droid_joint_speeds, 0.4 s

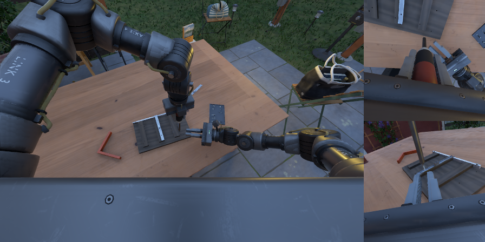R joints 41 36 -100 87 14 27 -136, 426 -34 95, 17 98 -12, 99 -17 -1, 13. L joints 100 -1 -113 105 -65 4 34, 435 12 232, 0 0 -100, 34 -94 0, 32. Torso joints 832. Base. Head 0 60. Camera 116 -1 750, 50 0 -87, 0 -100 0

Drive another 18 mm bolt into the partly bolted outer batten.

[0.58, 0.19, -0.18, 0.18, -0.70, -0.55, 0.21, 0.88, -0.05, 0.16, -0.15, -0.45, 0.07, 0.12, -0.58, 0.91, 0.000, 0.000, 0.000, 0.000, 0.00, 0.00]
